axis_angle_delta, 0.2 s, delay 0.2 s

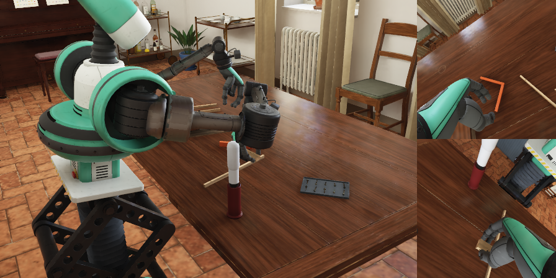R 490 -61 85, 39 -1 -92, -92 -3 -38, 18, tips 14 29 125, 23 61 125, 6 62 126, -10 42 57, -21 41 52. L 560 192 186, -40 -13 -91, -91 -1 41, 27, tips 15 -26 124, 24 -68 126, 6 -68 125, -10 -40 66, -21 -39 59. Base. Camera -231 -1052 706, 44 80 -41, 86 -50 -4

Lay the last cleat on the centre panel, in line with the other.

right position: 1.3 7.9 2.1; rotation: -0.06 -0.99 0.12 16.3; gripper: 0.3; thumb: 0.1 0.7 -0.2; index: 0.0 -0.3 -0.1; middle: 0.1 -0.3 -0.1; ring: 0.0 0.0 0.0; little: 0.0 0.0 0.0
left position: -0.7 -0.7 -1.0; rotation: -0.15 0.93 0.33 0.9; gripper: 2.7; thumb: 0.0 0.0 0.0; index: 0.0 0.0 0.0; ring: 0.0 0.0 0.0; little: 0.0 0.0 0.0
